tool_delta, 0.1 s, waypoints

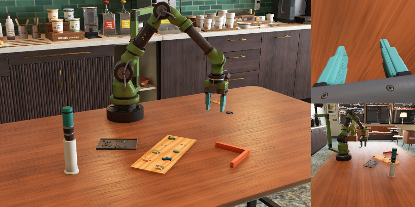R 261 548 1679, -1 100 0, 87 0 -49, 55. Camera 605, 0 30 95, 100 0 0

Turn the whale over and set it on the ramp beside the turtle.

R590518505500501493500
